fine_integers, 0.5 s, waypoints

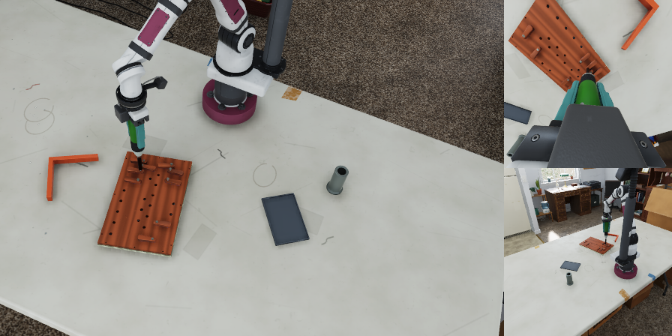R 359 -117 173, 0 0 -100, -52 -85 0, 34. Camera 1062 356 1255, -56 -13 -82, -37 92 11
35913,-11666,17347,30203,-8526,6,3399

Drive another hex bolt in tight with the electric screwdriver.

35795,-11591,17534,30202,-8528,6,46
